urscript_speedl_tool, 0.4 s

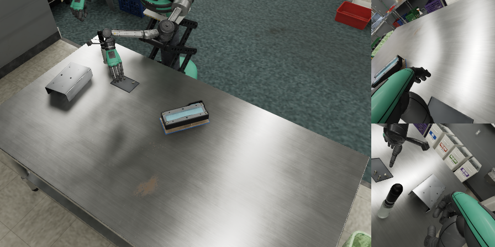R -602 1088 1687, 0 100 -1, -21 0 -98, 7, tips 17 31 106, 18 63 108, 6 43 74, -10 40 66, -22 40 59. L -412 1239 1383, 0 100 0, -32 0 95, 96, tips 15 21 118, 21 -115 119, 4 -115 120, -12 -116 116, -28 -113 96. Base. Camera 1349, 0 77 63, 100 1 0

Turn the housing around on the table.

speedl(in_tool([0.000, 0.000, 0.000, 0.00, 0.00, 0.00]), a=5) # right
rq_move(236) # right
set_thumb([0.000, 0.000, 0.000]) # right
set_index([0.000, 0.000, 0.000]) # right
set_middle([0.000, 0.000, 0.000]) # right
set_ring([0.000, 0.000, 0.000]) # right
set_little([0.000, 0.000, 0.000]) # right
speedl(in_tool([0.000, 0.000, 0.000, 0.00, 0.00, 0.00]), a=5) # left
rq_move(0) # left
set_thumb([0.000, 0.000, 0.000]) # left
set_index([0.000, 0.000, 0.000]) # left
set_middle([0.000, 0.000, 0.000]) # left
set_ring([0.000, 0.000, 0.000]) # left
set_little([0.000, 0.000, 0.000]) # left
set_base([-0.002, 0.172, 0.000])
